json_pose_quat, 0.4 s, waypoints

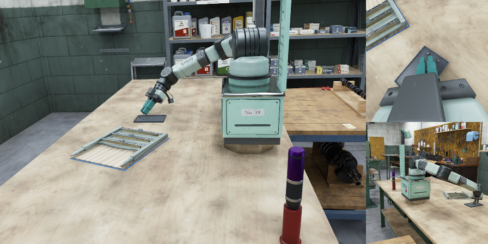R 485 -309 802, 51 56 -65, 74 -68 -1, 8. Camera 81 1213 1284, 13 -93 -33, -99 -12 -5
{"arm": {"position": [0.485, -0.309, 0.802], "rotation": [0.171, -0.832, -0.365, -0.381], "gripper": 0.008}}

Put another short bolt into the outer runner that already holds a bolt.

{"arm": {"position": [0.483, -0.309, 0.797], "rotation": [0.192, -0.805, -0.370, -0.422], "gripper": 0.000}}
